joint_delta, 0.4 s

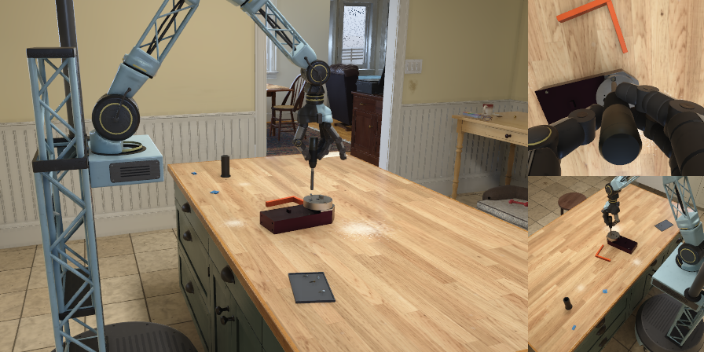R joints 5 28 0 108 5 42 0, 694 -37 989, 4 5 -100, 99 -15 3, 20, tips 0 -23 175, 30 8 177, 0 21 177, -30 95 176. Torso joints 506. Camera -14 -1526 1362, 32 91 -26, 94 -33 0

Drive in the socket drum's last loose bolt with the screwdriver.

R500501500501501497500485t500519493i500493498m500480492r500500500
